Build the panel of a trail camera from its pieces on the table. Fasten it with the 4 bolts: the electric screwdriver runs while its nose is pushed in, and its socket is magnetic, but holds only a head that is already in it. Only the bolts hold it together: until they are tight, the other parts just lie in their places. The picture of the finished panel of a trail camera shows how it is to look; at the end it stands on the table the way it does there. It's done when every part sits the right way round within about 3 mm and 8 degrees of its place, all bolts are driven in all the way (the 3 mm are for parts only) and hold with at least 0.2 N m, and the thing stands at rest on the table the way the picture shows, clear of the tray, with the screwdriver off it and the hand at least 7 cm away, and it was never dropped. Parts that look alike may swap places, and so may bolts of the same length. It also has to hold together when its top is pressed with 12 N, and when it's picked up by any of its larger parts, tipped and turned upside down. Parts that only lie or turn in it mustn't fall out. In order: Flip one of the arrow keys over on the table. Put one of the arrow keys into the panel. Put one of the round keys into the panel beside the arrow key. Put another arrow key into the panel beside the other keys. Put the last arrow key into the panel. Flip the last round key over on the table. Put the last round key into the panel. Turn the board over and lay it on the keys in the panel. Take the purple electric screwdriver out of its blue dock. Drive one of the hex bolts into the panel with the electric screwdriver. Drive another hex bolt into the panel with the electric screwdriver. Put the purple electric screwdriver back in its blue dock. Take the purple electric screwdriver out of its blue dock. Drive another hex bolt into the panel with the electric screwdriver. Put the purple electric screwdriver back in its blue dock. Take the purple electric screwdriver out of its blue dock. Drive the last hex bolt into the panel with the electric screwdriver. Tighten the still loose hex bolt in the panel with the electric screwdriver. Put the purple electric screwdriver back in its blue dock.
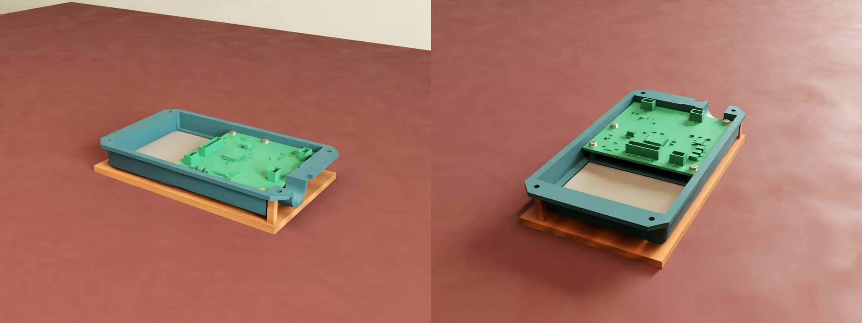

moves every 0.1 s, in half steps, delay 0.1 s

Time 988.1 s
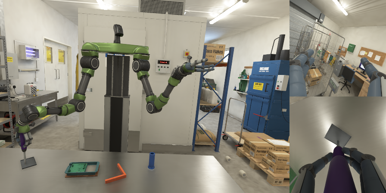C510 R308631485500600499598499478019t500482644i512518646m488517646e363579561 L589485477579477443439475425118t500568645i512433646m488433647e522572560

R510496467500562500500
R511496468500546500500
R512498474500528500500
R509498482
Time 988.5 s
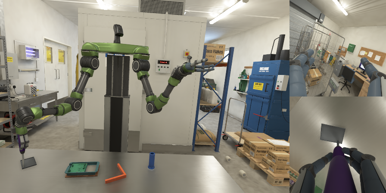C510 R310631479500600499585500447019t500482644i512518646m488517646e360574551 L589485477579477443439475425118t500568645i512433646m488433647e522572560

hold
R501494498
R498492503
R494488505
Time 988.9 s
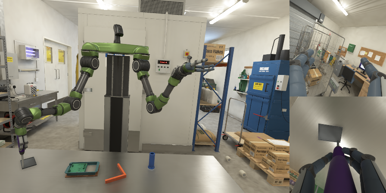C510 R311630477500600499583500444019t500482644i512518646m488517646e360572548 L589485478579477443439475425118t500568645i512433646m488433647e522572560

R492482504
R491474498
R492470494
R492474491
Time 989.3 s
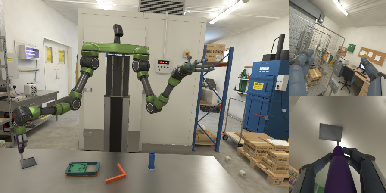C510 R310628477500600499583499444019t500482644i512518646m488517646e359572548 L589485478579477443439475425118t500568645i512433646m488433647e522572560

R492480494
hold
hold
hold
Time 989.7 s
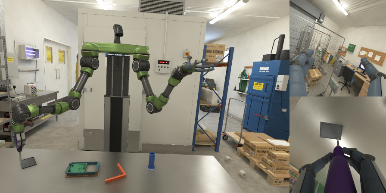C510 R309625476500600499583499444019t500482644i512518646m488517646e359571546 L589485477579477443439475425118t500568645i512433646m488433647e522572560

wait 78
Rt500526487
hold
hold
hold
hold
hold
hold
hold
hold
hold
hold
hold
hold
hold
hold
hold
hold
hold
hold
hold
hold
hold
hold
hold
hold
hold
R500496503498502499500
R498494509495504496500
R495494516490508493500
R491496528484512485500
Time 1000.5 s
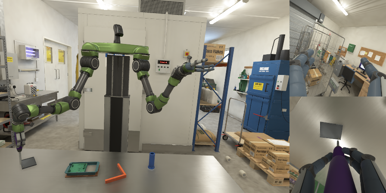C510 R308625476501600498583499444019t500482644i512518646m488517646e358571546 L589485477579477443439475425118t500568645i512433646m488433647e522572560

R487498540476518479500
R482504554469526472500
R479508564461532466500
R477516570457534460500
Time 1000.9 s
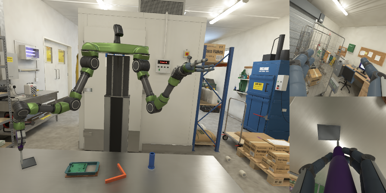C510 R307625481510599486576483437019t500482644i512518646m488517646e357574553 L589485477579477443439475425118t500568645i512433646m488433647e522572560

R477522575453536460500
R475530576453536460500
R477538578453538460500
R477546578451538458500
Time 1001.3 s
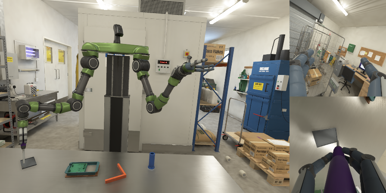C510 R303629492526587459556452432019t500482644i512518646m488517646e356579567 L589485478579477443439475425118t500568645i512433646m488433647e522572560

R477552575453538460500
R479558572456536462500
R482560561462530467500
R484554551468526473500t500527487
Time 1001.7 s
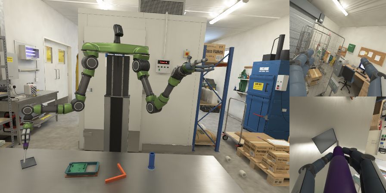C510 R300637503533566432527425440019t500482645i512518646m488517646e358582578 L589485478579477443439475425118t500568645i512433646m488433647e522572560

R488546539477520480500
R494532525485512486500
R498520516
R500508507497502498500
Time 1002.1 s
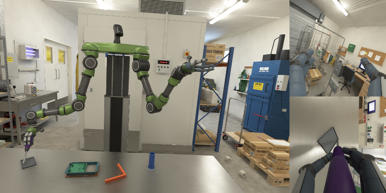C510 R297645509531550419509414450019t500482645i512518646m488517646e357582582 L589485478579477443439475425118t500568645i512433646m488433647e522572560

hold
hold
R500498503
hold
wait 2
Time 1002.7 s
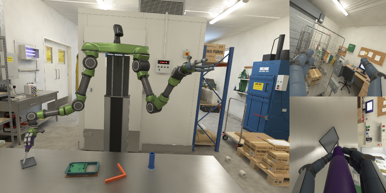C510 R297646510531549419508413451019t500482645i512518646m488517646e357582582 L589485478579477443439475425118t500568645i512433646m488433647e522572560

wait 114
R503500500
R508504496
R513508490
R515510486498502499500
R514508485
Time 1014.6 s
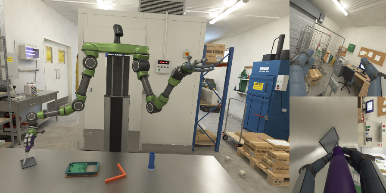C510 R298647509531549419508413451019t500482645i512518646m488517646e357582582 L589485478579477443439475425118t500568645i512433646m488433647e522572560

R510506487
R506504489
R503502492
R503500492
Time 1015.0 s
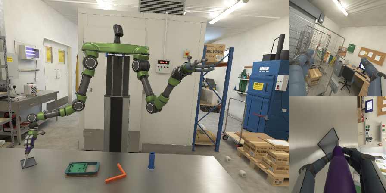C510 R300649507531548418507413451019t500482645i512518646m488517646e358582581 L589485477579477443439475425118t500568645i512433646m488433647e522572560

R502498494
hold
R501498496
hold
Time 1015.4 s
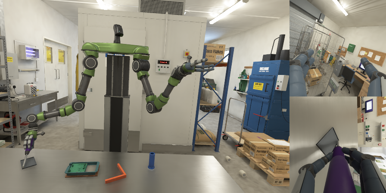C510 R300649506531548418507413452018t500482645i512518646m488517646e358582581 L589485478579477443439475425118t500568645i512433646m488433647e522572560

R502498497
hold
hold
hold
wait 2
